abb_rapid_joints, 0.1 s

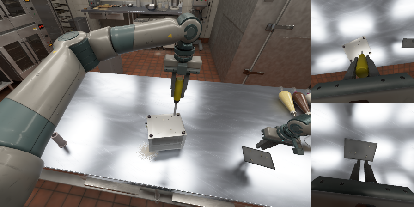R joints 95 63 -131 93 -95 43 -139, 588 -503 73, 18 3 -98, 14 99 5, 15. L joints 96 13 -83 90 -84 99 78, 599 -16 377, 0 0 -100, 0 -100 0, 32. Torso joints 781. Camera 138 10 751, 71 11 -69, 15 -99 0
T_ROB_R: MoveAbsJ [94.6,63.2,-130.9,93.1,-95.2,43.4,-138.7], vmax, fine, tool0;
T_ROB_R: g_MoveTo 15.3;
T_ROB_L: MoveAbsJ [96.0,12.9,-82.7,90.2,-84.4,98.7,78.2], vmax, fine, tool0;
T_ROB_L: g_MoveTo 32.4;
Set_torso [781.2];

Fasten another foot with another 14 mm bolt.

T_ROB_R: MoveAbsJ [86.9,60.3,-125.0,82.0,-86.4,49.5,-160.9], vmax, fine, tool0;
T_ROB_L: MoveAbsJ [96.1,13.0,-83.0,90.4,-84.1,98.5,78.2], vmax, fine, tool0;
T_ROB_L: g_MoveTo 22.5;
Set_torso [782.9];
